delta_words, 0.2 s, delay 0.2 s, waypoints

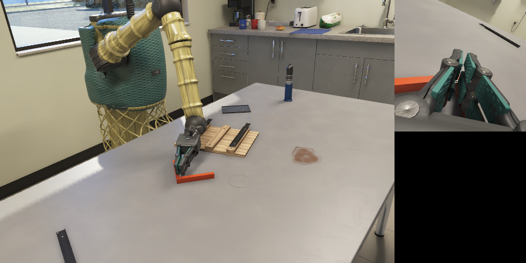R -94 563 932, -25 26 -93, -97 0 26, 6. Base. Camera 1374, -3 42 91, 100 6 0

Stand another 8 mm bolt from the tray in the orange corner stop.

R left 1 tipaway 1 close 1 B500500500
